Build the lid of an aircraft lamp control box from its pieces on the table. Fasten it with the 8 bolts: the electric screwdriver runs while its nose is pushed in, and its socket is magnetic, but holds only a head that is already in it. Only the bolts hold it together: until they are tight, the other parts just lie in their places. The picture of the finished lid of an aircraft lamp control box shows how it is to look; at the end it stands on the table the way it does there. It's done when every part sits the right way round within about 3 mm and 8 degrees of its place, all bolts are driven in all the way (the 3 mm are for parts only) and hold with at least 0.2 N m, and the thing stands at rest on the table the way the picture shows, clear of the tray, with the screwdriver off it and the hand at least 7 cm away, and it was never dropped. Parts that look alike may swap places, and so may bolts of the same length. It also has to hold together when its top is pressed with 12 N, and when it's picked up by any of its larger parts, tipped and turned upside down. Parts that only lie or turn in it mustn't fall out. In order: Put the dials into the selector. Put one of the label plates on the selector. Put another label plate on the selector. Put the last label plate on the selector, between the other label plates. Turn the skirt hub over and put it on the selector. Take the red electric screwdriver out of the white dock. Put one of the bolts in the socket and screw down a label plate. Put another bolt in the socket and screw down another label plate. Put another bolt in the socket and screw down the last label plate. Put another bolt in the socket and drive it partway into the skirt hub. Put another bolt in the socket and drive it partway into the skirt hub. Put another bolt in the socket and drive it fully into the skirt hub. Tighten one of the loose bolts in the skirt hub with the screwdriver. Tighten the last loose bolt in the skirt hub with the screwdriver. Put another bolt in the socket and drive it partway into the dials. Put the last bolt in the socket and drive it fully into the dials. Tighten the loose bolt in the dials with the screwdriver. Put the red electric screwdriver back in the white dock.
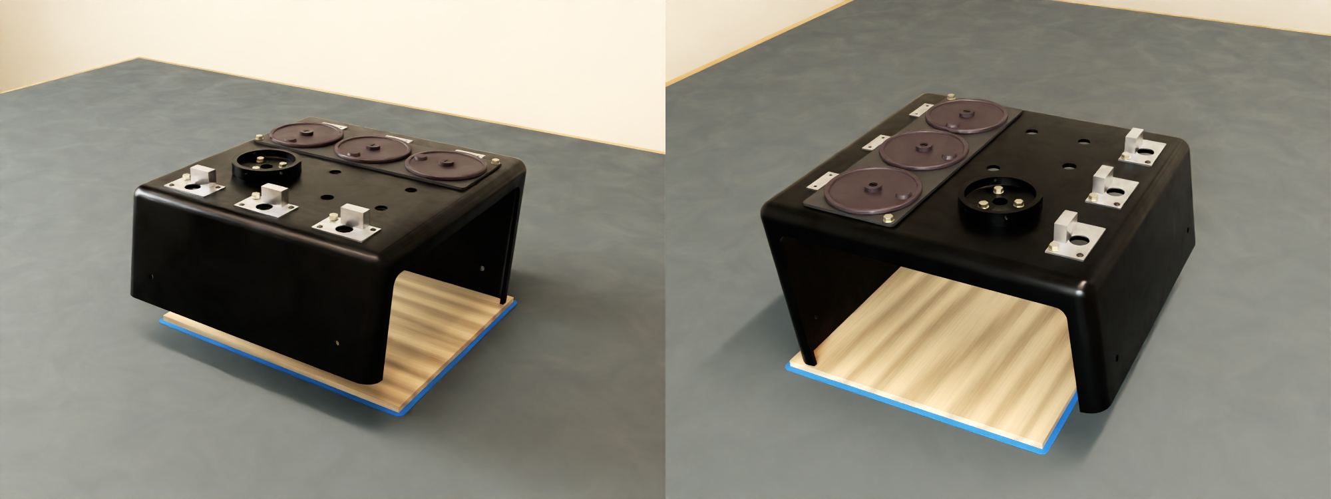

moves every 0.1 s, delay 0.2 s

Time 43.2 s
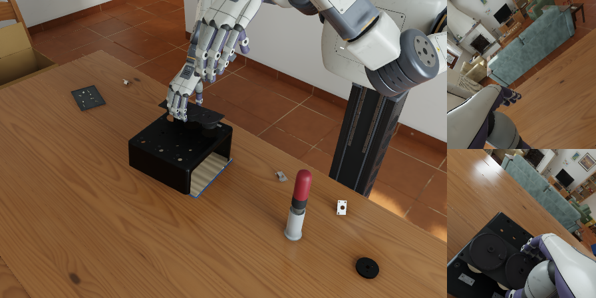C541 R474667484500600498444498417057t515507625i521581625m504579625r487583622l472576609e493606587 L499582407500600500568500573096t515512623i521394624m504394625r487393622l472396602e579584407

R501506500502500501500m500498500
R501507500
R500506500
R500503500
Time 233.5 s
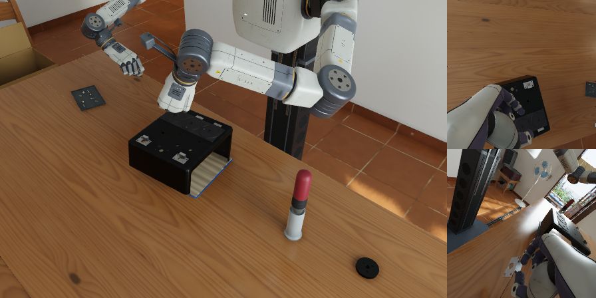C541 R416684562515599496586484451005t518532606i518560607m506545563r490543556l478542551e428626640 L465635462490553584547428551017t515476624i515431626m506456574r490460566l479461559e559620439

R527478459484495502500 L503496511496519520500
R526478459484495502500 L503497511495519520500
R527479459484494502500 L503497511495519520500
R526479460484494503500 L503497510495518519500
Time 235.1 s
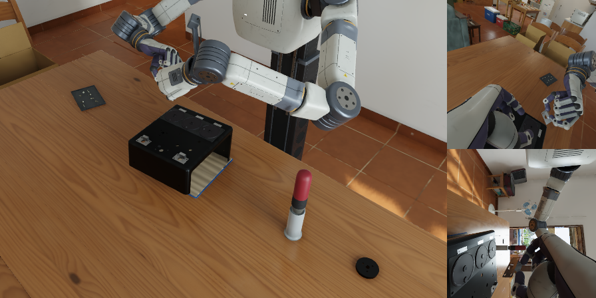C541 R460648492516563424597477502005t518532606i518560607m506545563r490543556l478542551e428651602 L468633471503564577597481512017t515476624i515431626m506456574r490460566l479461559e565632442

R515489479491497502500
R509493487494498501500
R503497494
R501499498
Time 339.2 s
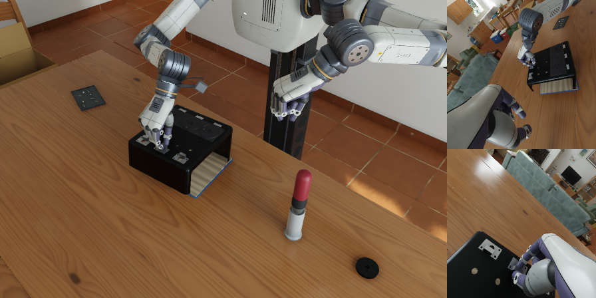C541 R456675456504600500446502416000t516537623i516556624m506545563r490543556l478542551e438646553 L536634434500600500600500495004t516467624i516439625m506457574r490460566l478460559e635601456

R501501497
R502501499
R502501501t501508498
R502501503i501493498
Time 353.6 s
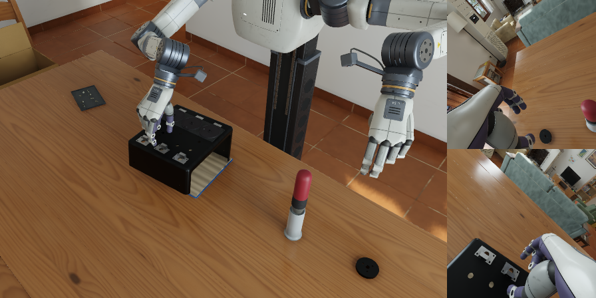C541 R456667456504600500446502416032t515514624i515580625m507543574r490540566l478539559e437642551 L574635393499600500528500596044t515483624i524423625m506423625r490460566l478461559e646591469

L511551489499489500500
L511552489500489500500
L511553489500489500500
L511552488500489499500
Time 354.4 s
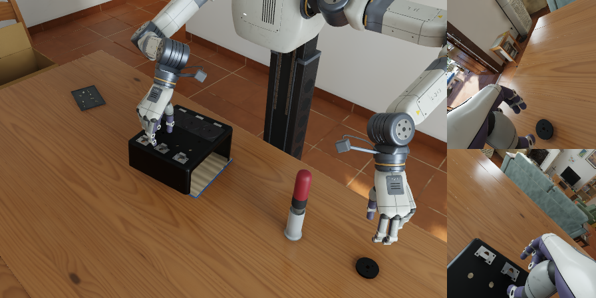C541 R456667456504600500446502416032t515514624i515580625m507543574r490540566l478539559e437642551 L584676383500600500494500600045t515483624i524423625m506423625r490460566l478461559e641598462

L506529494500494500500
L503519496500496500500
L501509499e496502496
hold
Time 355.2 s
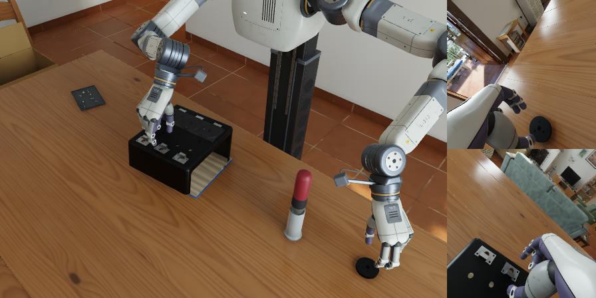C541 R456667456504600500446502416032t515514624i515580625m507543574r490540566l478539559e437642551 L587692380500600500483500599045t515483624i524423625m506423625r490460566l478461559e636605457

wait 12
L500502500
L500507500
L500515500
L500524500
L500529501
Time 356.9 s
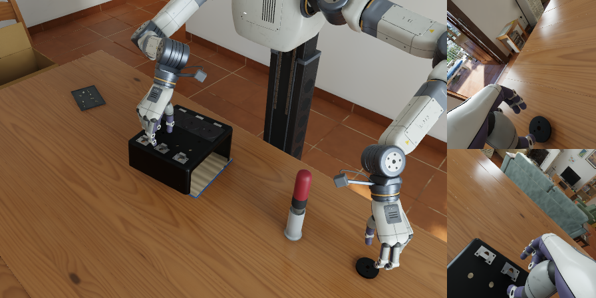C541 R456667456504600500446502416032t515514624i515580625m507543574r490540566l478539559e437642551 L587693380500600500483500599045t515483624i524423625m506423625r490460566l478461559e635606457

L500524501
L500517501
L501511500
L500507500499500499500
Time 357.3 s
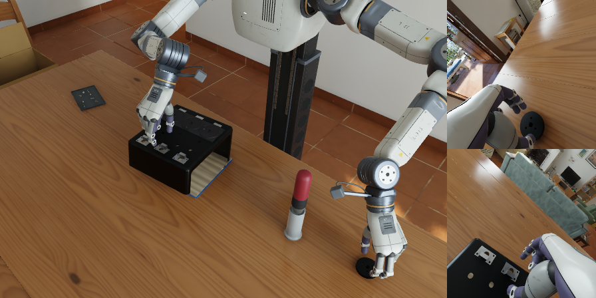C541 R456667456504600500446502416032t515514624i515580625m507543574r490540566l478539559e437642551 L587703380500600500483500599045t515483624i524423625m506423625r490460566l478461559e633610455

L500504499
L500503500
hold
hold
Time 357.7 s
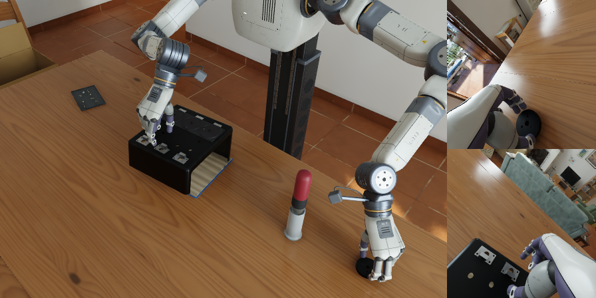C541 R456667456504600500446502416032t515514624i515580625m507543574r490540566l478539559e437642551 L587706380500600499483501599045t515483624i524423625m506423625r490460566l478461559e632612455

hold
hold
Lt499500501
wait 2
L500501500
L500502500
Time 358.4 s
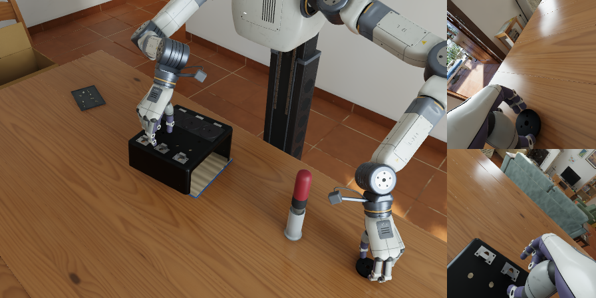C541 R456667456504600500446502416032t515514624i515580625m507543574r490540566l478539559e437642551 L587706380501600499483501599045t515483625i524423625m506423625r490460566l478461559e632612455

hold
Lt500500499
hold
Lt500496499i500501500m500501500
Lt501492499i500503499m500503499r500500498l501499499
Lt501488499i500505500m500505499r500500497l501499497
L500502499t501492499i500503499m500503499
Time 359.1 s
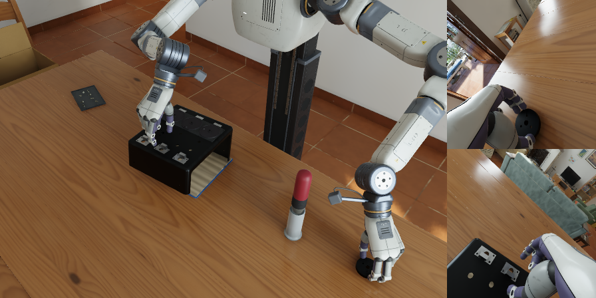C541 R456667456504600500446502416032t515514624i515580625m507543574r490540566l478539559e437642551 L587707380501600499483501599044t515483624i524423625m506423625r490460566l478461559e632612454

Lt500494499i500502500m500503499r500500497l500500498
L500502499t500493499m500504499r500500497l500500498
Li500501500l500500498
Lt501493499r500500497l501499498
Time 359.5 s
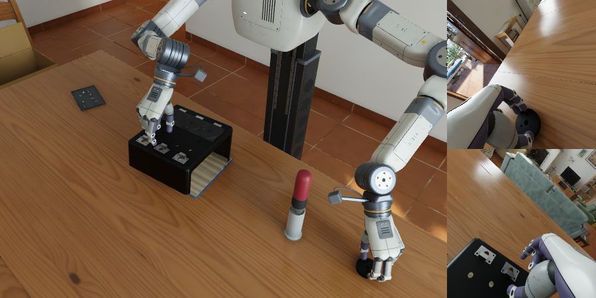C541 R456667456504600500446502416032t515514624i515580625m507543574r490540566l478539559e437642551 L587707380501600499483501599037t515478624i524427625m506424625r490460562l479460556e632613454

Ll501499498
Lr500499497l500499498
Ll500500498
Ll500499498
Lr500499499
Ll500499499
Lr500499499
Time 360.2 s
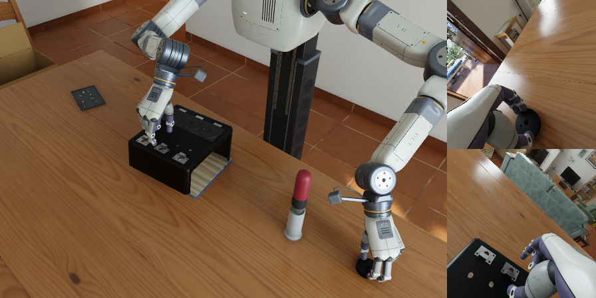C541 R456667456504600500446502416032t515514624i515580625m507543574r490540566l478539559e437642551 L587707380501600499483501599037t515478624i524427625m506424625r490459557l479459552e632613454

Lr499499499
hold
Lr499499499
hold
Le504510505
Lr500499500
hold
L500500499
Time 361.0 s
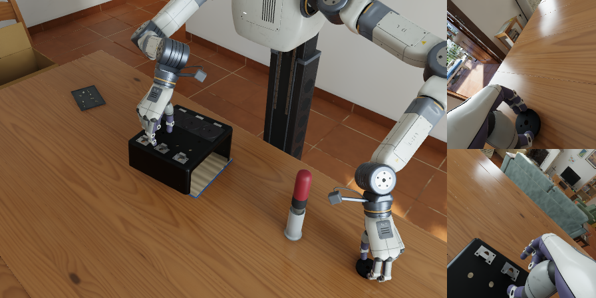C541 R456667456504600500446502416032t515514624i515580625m507543574r490540566l478539559e437642551 L587707380500600499483501599037t515478624i524427625m506424625r489457556l478458551e632614455

L500499500
L500494499
L500489500
L500482500
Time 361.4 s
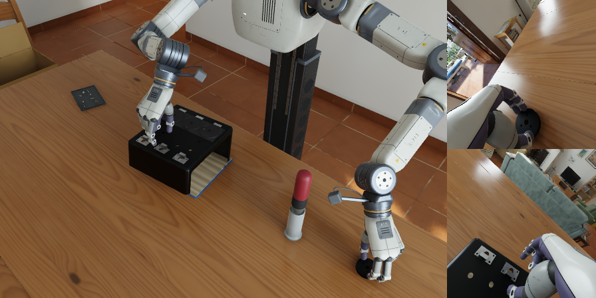C541 R456667456504600500446502416032t515514624i515580625m507543574r490540566l478539559e437642551 L587707380501600499483501599037t515478624i524427625m506424625r490457556l478458551e633615456

L500477500
L501476499
L500481500
L500488500
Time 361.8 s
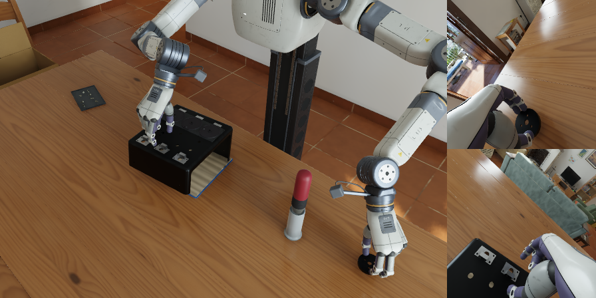C541 R456667456504600500446502416032t515514624i515580625m507543574r490540566l478539559e437642551 L587700380501600499483501599037t515478624i524427625m506424625r490457556l478458551e634611456

hold
hold
L500500500
hold
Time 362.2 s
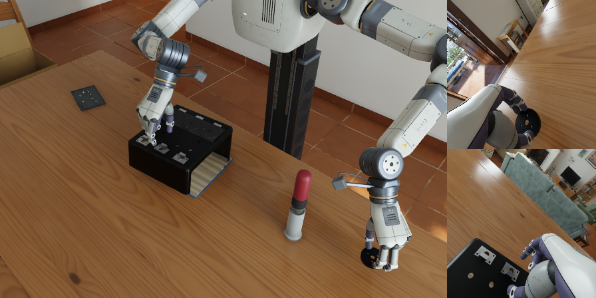C541 R456667456504600500446502416032t515514624i515580625m507543574r490540566l478539559e437642551 L587695380501600499483501599037t515478624i524427625m506424625r490457556l478458551e636608457

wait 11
Rt500498501i501503501m499500504
Rt500490501i503511501m499504520
Rt500481500i505520500m498525542
Rt500478498i507518499m500549544
Rt500483498i506511499m500557529
Ri504507498m502534509
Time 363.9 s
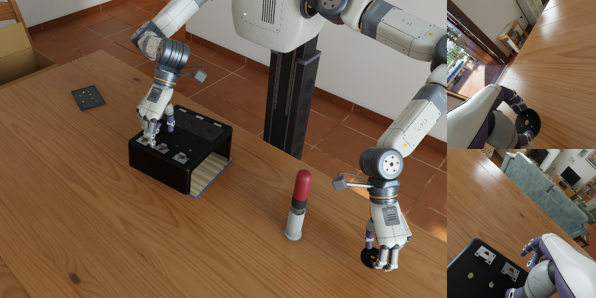C541 R456667456504600500446502416049t515505625i517591626m505548596r490540566l478539559e437642551 L587695380501600499483501599037t515478624i524427625m506424625r490457556l478458551e636608457

Rm501519501
Ri501503499
hold
hold
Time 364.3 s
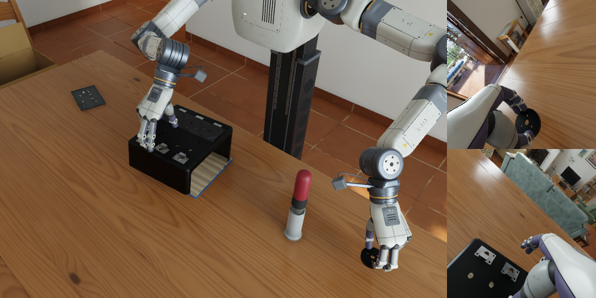C541 R456667456504600500446502416096t515488623i523604624m506601625r490540566l478539559e437642551 L587695380501600499483501599037t515478624i524427625m506424625r490457556l478458551e636608457

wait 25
R500499500499500499500t500514501i500486501m500491499 L499499500
R500498501497501497500t500517501i500484501m500488499 L498497501501499501500
R500497501495501493500t500515501i500486501m500488500 L497494501
R501495502491501488500t500505500i500495500 L498493502501499501500
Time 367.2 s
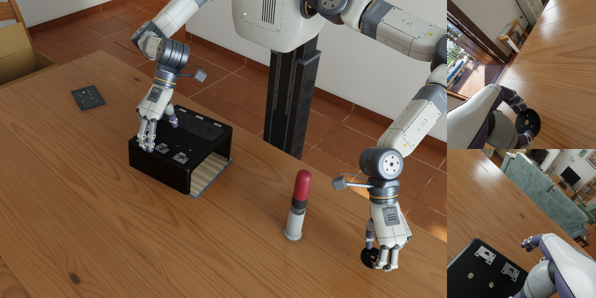C541 R456667456504600500446502416096t515491624i524602625m506604625r490540566l478539559e437642551 L587694380501600499483501599037t515478624i524427625m506424625r490457556l478458551e636608457

R501492503487501483500t500502500i500497500m500495500 L497491503501499502500
R501491504485501479500i500499500m500495500 L494488504501498502500
R501491505483502476500t500506500i500499500m500499500e500520532 L492484504501497503500
R501491505483502475500t500501500m500498500 L492483505502497503500
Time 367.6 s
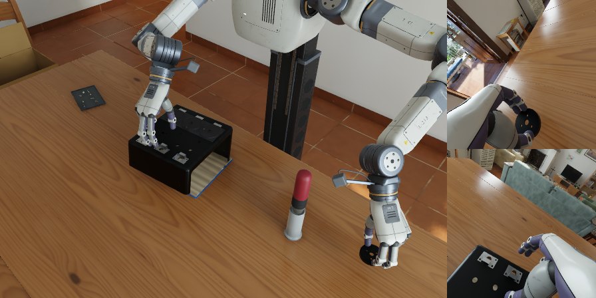C541 R457665456519597488445501417070t515505624i524588625m506592625r490540566l478539559e436647557 L586692381499600501482499598037t515478624i524427625m506424625r490457556l478458551e636607457

R501492504484503474500 L492482505503497503500
R501492503485503474500 L492480505503497504500
R502492503485504474500 L491478505503497504500
R502493503485504474500t500499500 L490477506503497504500
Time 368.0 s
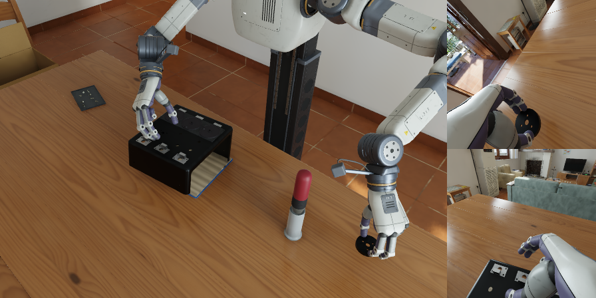C541 R459660457550580466443501418066t515507624i524587625m506589625r490540566l478539559e437655569 L583685383494600503478496597037t515478624i524427625m506424625r490457556l478458551e637604458

R503494503486504473500 L490476506503496504500
R502494503487504473500 L490475506502496504500
R503494503487504473500 L489477506502496504500
R504494503486504473500 L488477507503497505500
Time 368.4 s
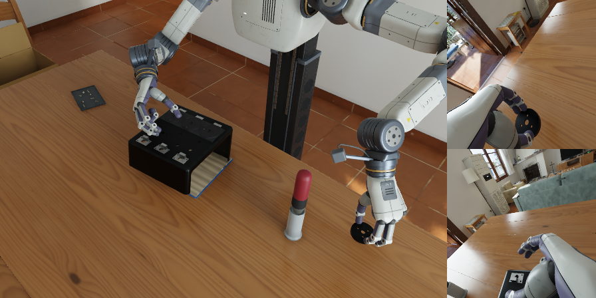C541 R461656458572548450440507421067t515506624i524587625m506588625r490540566l478539559e443664578 L579676385488599506473491596037t515478624i524427625m506424625r490457556l478458551e638601459

R505494502487505473500 L489477507503496505500
R505494502487505473500 L490477507503496504500
R505494502487504474500 L490477506503496504500
R505495501488504477500 L490477506503497504500
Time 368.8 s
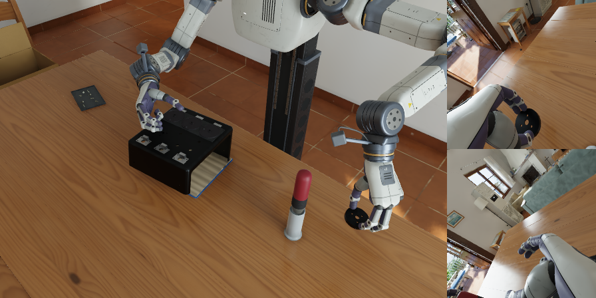C541 R463651458579508440439516422067t515506624i524587625m506588625r490540566l478539559e453672584 L574666388482598509469486594037t515478624i524427625m506424625r490457556l478458551e639599459

R504496500491503481500e519509503 L489477507503497504500
R503497500494502486500e508504503 L490477507503496504500
R501498501496501492500 L490477506503496504500
L489477506503497504500
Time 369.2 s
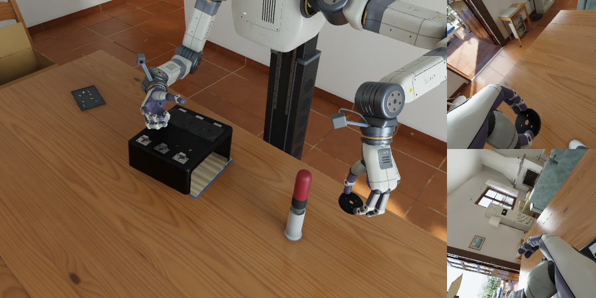C541 R464647459573473437441523422067t515506624i524587625m506588625r490540566l478539559e464678585 L569656391476596511465480592037t515478624i524427625m506424625r490457556l478458551e639599459

R501500500 L489479507503497505500
R501500499500500500500 L488479507503496505500
L488480507504496504500
L487481508504496504500
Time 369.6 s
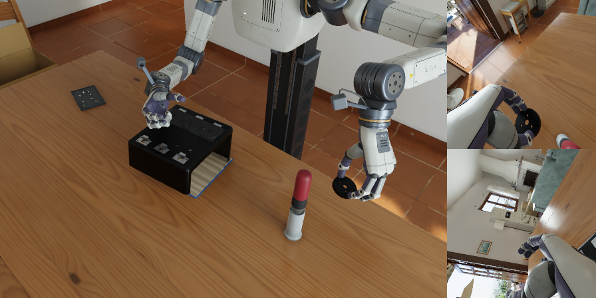C541 R464646459570465437442524422067t515506624i524587625m506588625r490540566l478539559e466678585 L565647394469594514462474589037t515477624i524427625m506424625r490457556l478458551e638599458

L486483509504496505500
L484485510505496505500
L483488510506495505500
L481489510506495506500
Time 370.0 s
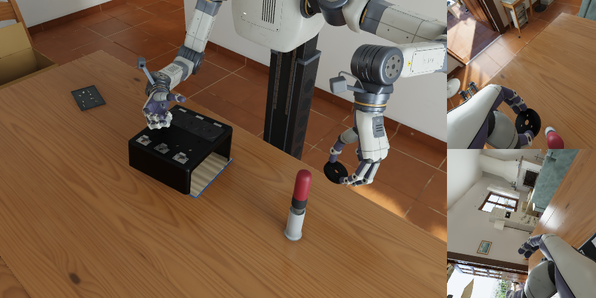C541 R465646459570465437442524422067t515506624i524587625m506588625r490540566l478539559e466678585 L559639397462591516458467585037t515477624i524427625m506424625r490457556l478458551e635602456

L481491511506495506500
L480492512507495506500
L479494513507495506500
L479495513507496506500
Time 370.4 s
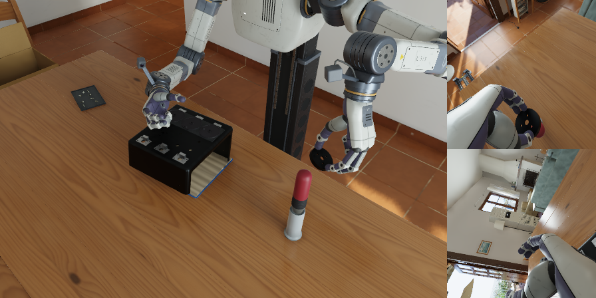C541 R465646459570465437442524422067t515506624i524587625m506588625r490540566l478539559e466678585 L551634401454586521455457579037t515477624i524427625m506424625r490457556l478458551e631605453

L479495513508496505500
L479496513508495505500
L478497513508495505500
L478497513507496506500e488504494
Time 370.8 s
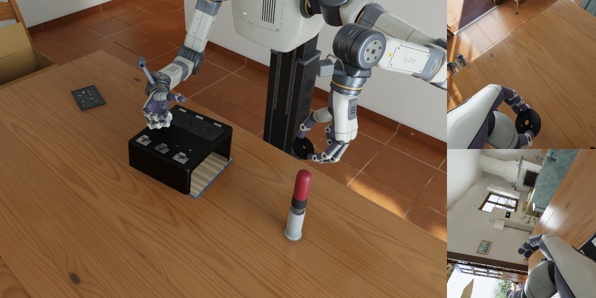C541 R465646459570465437442524422067t515506624i524587625m506588625r490540566l478539559e466678585 L542632407446580526454446571037t515477624i524427625m506424625r490457556l478458551e626609450

Re497499502 L478497513508496505500
L479499513508496505500
L479501513508497504500e487507494
L478500513508497504500
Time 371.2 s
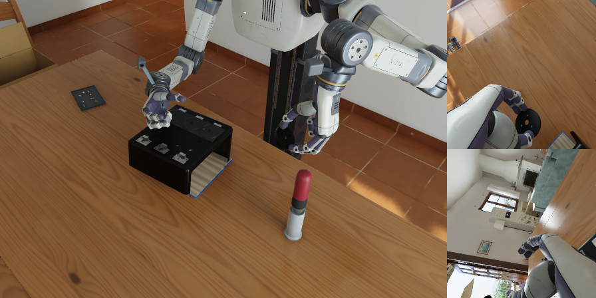C541 R465646459570465437442524422067t515506624i524587625m506588625r490540566l478539559e466678585 L533630412438573530454436561037t515477624i524427625m506424625r490457556l478458551e620612447

L478501513508497503500
L478503513508498503500
L478504513508498503500
L478505513508498503500
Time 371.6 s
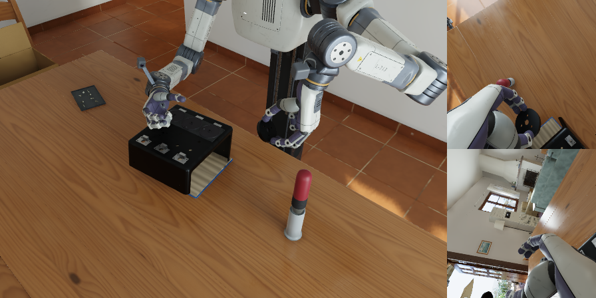C541 R465646459570465437442524422067t515506624i524587625m506588625r490540566l478539559e465678586 L524630418433565535455427551037t515477624i524427625m506424625r490457556l478458551e614615444

L478504514508498503500
L478504514508498503500
L477504513508498502500
L477504513508499502500
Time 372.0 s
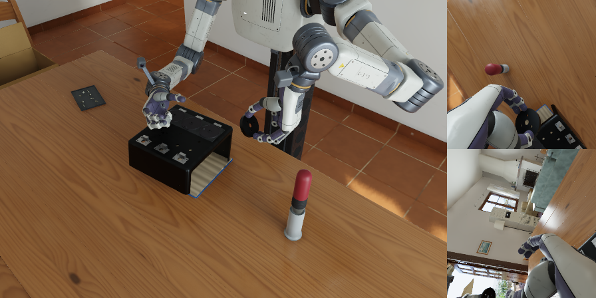C541 R465646459570465437442524422067t515506624i524587625m506588625r490540566l478539559e465678586 L515631424429558540457420541037t515477624i524427625m506424625r490457556l478458551e608619442

L477504513508499502500
L478505513508499501500
L478506513507500501500
L478506513507500501500
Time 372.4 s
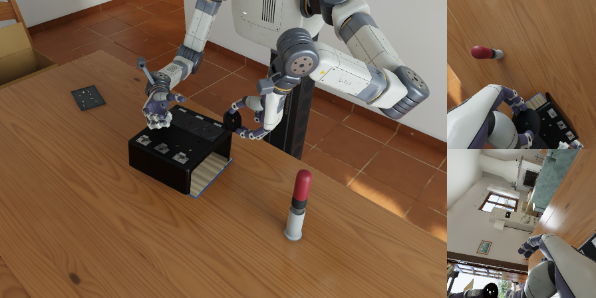C541 R465646459570465437442524422067t515506624i524587625m506588625r490540566l478539559e465678586 L505633429427551545459414531037t515477624i524427625m506424625r490457556l478458551e600622441

L477506513507500500500
L477506513507500500500
L478506513507500500500
L478507513507501500500
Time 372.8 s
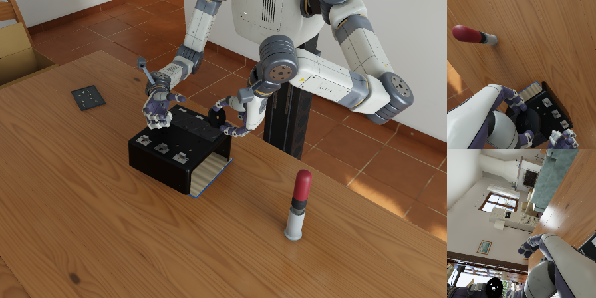C541 R465646459570465437442524422067t515506624i524587625m506588625r490540566l478539559e465678586 L496635435426546549459411522037t515477624i524427625m506424625r490457556l478458551e592626440

L479506512507501499500
L481505511506501499500
L483505510506500500500
L484505510505500500500
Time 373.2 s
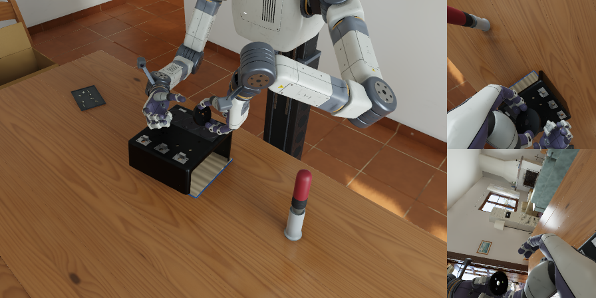C541 R465646459570465437442524422067t515506624i524587625m506588625r490540566l478539559e465678586 L487637440427541554459410513037t515477624i524427625m506424625r490457556l478458551e583629440

L486505509505500500500
L489503506503501500500
L493503504502500500500
L494502503502500500500
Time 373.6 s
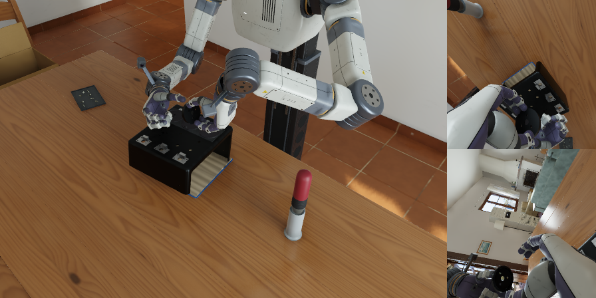C541 R465646459570465437442524422067t515506624i524587625m506588625r490540566l478539559e465678586 L480639445427537558458409506037t515477624i524427625m506424625r490457556l478458551e577631441

L496502503
hold
L499500501
hold
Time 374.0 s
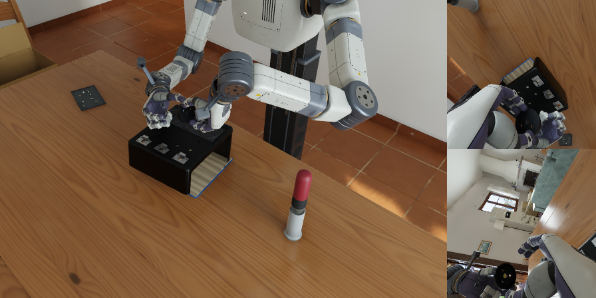C541 R465646459570465437442524422067t515506624i524587625m506588625r490540566l478539559e465678586 L478640446428536559458409504037t515477624i524427625m506424625r490457556l478458551e575631441

hold
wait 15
R502499498
R505497495
R509496491e491496494
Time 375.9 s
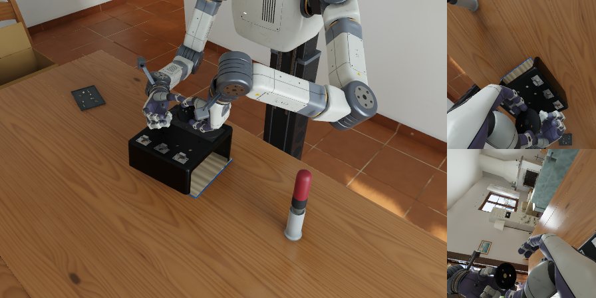C541 R465646459570465437442524422067t515506624i524587625m506588625r490540566l478539559e465678586 L477640446428536559458409504037t515477624i524427625m506424625r490457556l478458551e574632441

R512495488e486494493
R512494487
R512494488
R510495490e496496491
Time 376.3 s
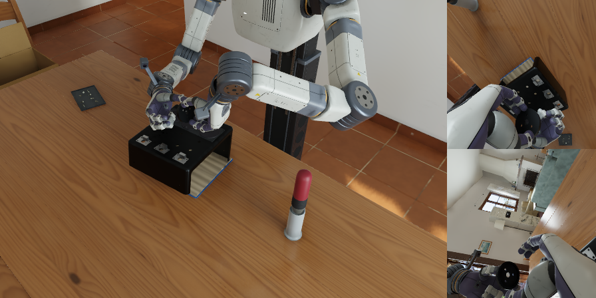C541 R468645455570465437442524422067t515506624i524587625m506588625r490540566l478539559e462677583 L477640446428536559458409504037t515477624i524427625m506424625r490457556l478458551e574632441

R509496493e492495494
R505497495
R504499496e493497497
R503499497
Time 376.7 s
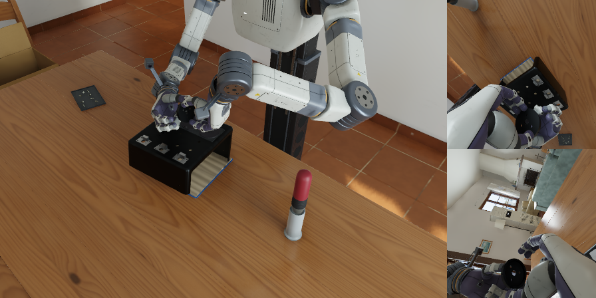C541 R472643451570465437442524422067t515506624i524587625m506588625r490540566l478539559e460675580 L477640446428536559458409504037t515477624i524427625m506424625r490457556l478458551e574632441

R502499498
hold
R501500500
hold
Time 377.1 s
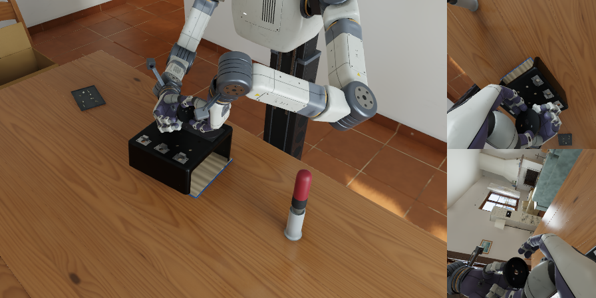C541 R473642450570465437442525422067t515506624i524587625m506588625r490540566l478539559e459674579 L477640446428536559458409504037t515477624i524427625m506424625r490457556l478458551e574632441

Rt500505500i500495500m500495500
hold
Rt500505500i500495500m500495500
Rt500505500i500495500m500495500
Rt500504500i500495500m500495500
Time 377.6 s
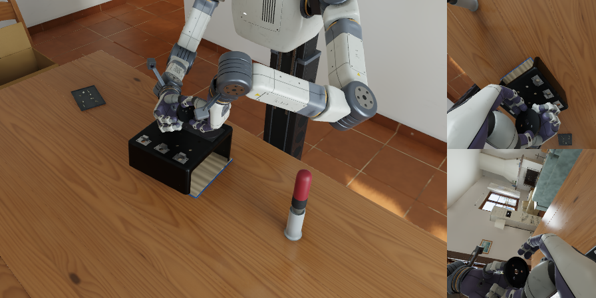C541 R474642450570465437442524422060t515509624i524584625m506585625r490540566l478539559e459674579 L477640446428536559458409504037t515477624i524427625m506424625r490457556l478458551e574632441

Rt500504500i500495500m500495500
Rt500499500i500495500m500495500
Ri500500499m500495500
Rt500502500i500499500m501500500
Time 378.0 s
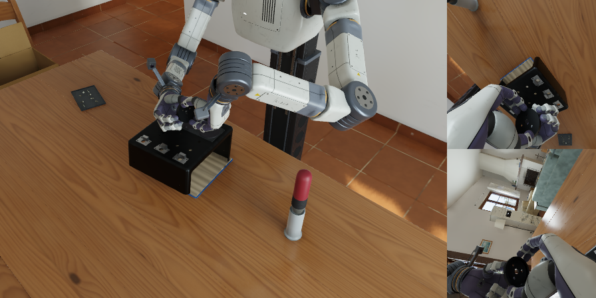C541 R474642450570465437442524422051t515513624i524579626m506579625r490540566l478539559e459674579 L477640446428536559458409504037t516477624i524427625m506424625r490457556l478458551e574632441

Rt500509500i499498500m500499500r500500499l501500499 L500500499
Rt501513499i499494500m500497499r500500497l501500497
Rt501513499m500495499
Ri500492499m500493498r500500497l501500497
